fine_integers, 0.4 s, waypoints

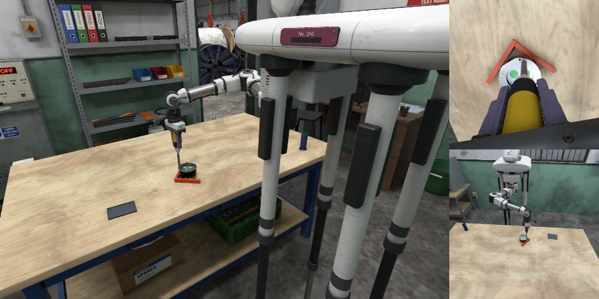R 705 200 187, 0 0 -100, 99 11 0, 33. Base. Camera -361 636 678, 75 -50 -42, -56 -83 -2
70490,20039,18703,-20952,-23335,-27,3276,0,0,0

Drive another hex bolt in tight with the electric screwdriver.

70486,20039,18186,-20948,-23333,-33,10,2,1,0
